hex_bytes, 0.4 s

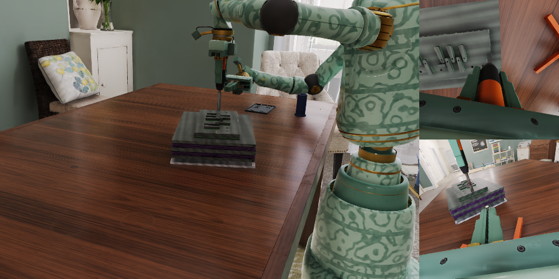R 82 276 1468, -44 11 -89, -89 1 45, 2. L 43 201 1239, 0 100 -1, 36 0 93, 30. Base. Camera 391, 1 31 95, 100 -4 0

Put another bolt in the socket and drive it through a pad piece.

800800800800800800FFC7ED7FF79D800800800FFF800800800
